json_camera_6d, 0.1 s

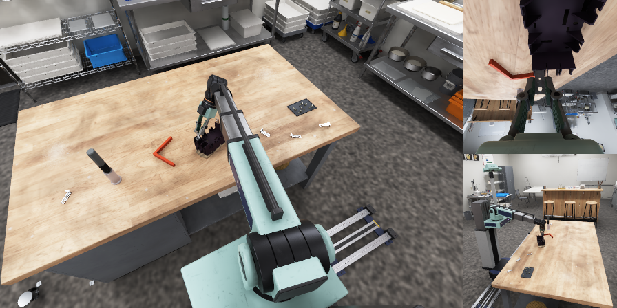R -150 -109 1022, -39 81 43, 73 56 -39, 17. Base. Camera 899, 0 -58 -82
{"arm": {"position": [-0.150, -0.109, 1.022], "rotation": [0.564, -0.163, 0.810, 0.728, 0.561, -0.394], "gripper": 0.017}, "base": [0.000, 0.000, 0.000]}

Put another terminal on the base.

{"arm": {"position": [-0.148, -0.109, 1.027], "rotation": [0.566, -0.164, 0.808, 0.728, 0.559, -0.396], "gripper": 0.000}, "base": [0.000, 0.000, 0.000]}
